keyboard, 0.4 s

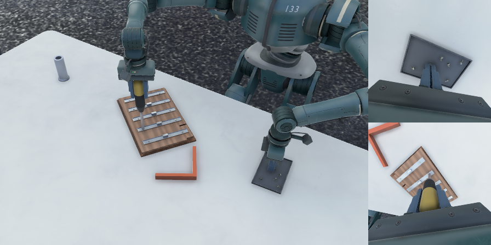R -143 755 939, 1 100 0, -100 1 4, 33. L 292 917 767, 0 100 -1, -29 -1 -96, 2. Base. Camera 1692, 0 68 73, 100 -1 0

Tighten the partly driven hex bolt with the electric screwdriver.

R> r4 q2 x32 L> x1
